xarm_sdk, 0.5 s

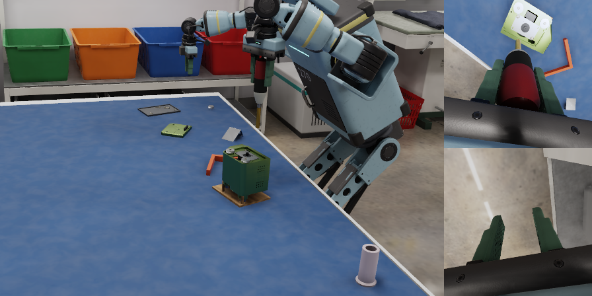R 370 -737 64, -2 -1 -100, -1 100 -1, 38. L 497 447 354, 0 0 -100, 50 -87 0, 37. Base. Camera 1136 1972 807, -31 -88 -37, -95 31 5
right.set_servo_cartesian([369.8, -737.2, 64.4, -179.6, -0.9, -179.7])
right.set_gripper_position(293)
left.set_servo_cartesian([497.0, 446.7, 353.8, -179.8, -0.2, 29.9])
left.set_gripper_position(285)
base.move(0.0, 0.0, 0.0)

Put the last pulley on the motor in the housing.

right.set_servo_cartesian([369.8, -736.9, 64.7, -179.6, -0.9, -179.7])
left.set_servo_cartesian([496.7, 446.8, 354.9, -179.9, -0.2, 29.9])
left.set_gripper_position(0)
base.move(-0.1, 61.2, 0.1)
